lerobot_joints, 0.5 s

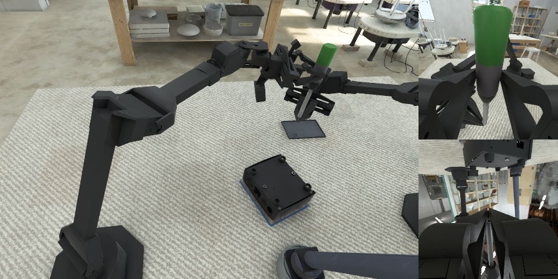R joints 27 43 72 77 110 62, 367 -104 168, -77 64 -5, -64 -77 0, 2. L joints 48 28 62 77 53 98, 358 -95 327, -17 -97 -18, -99 17 0, 32. Camera -121 261 625, 67 -13 -73, -14 -99 5
{"right_j1.pos": 27.0, "right_j2.pos": 43.1, "right_j3.pos": 72.3, "right_j4.pos": 77.0, "right_j5.pos": 109.5, "right_j6.pos": 61.9, "right_grip.pos": 3, "left_j1.pos": 47.9, "left_j2.pos": 28.4, "left_j3.pos": 61.7, "left_j4.pos": 77.2, "left_j5.pos": 52.7, "left_j6.pos": 97.9, "left_grip.pos": 48}

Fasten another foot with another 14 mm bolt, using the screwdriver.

{"right_j1.pos": 27.3, "right_j2.pos": 42.6, "right_j3.pos": 73.0, "right_j4.pos": 77.5, "right_j5.pos": 109.2, "right_j6.pos": 62.4, "right_grip.pos": 1, "left_j1.pos": 47.9, "left_j2.pos": 28.4, "left_j3.pos": 61.7, "left_j4.pos": 77.4, "left_j5.pos": 52.7, "left_j6.pos": 98.0, "left_grip.pos": 42}
